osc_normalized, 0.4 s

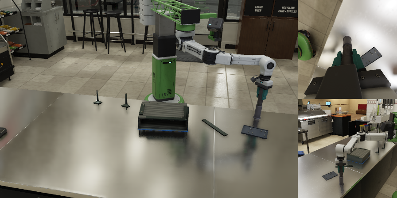R 874 309 157, 0 0 -100, 98 18 0, 32. Base. Camera 2193 -878 965, -85 27 -45, 31 95 -1

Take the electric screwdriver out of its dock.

[0.003, -0.011, 0.286, 0.000, 0.000, 0.000, 1.00, 0.000, 0.000, 0.000]
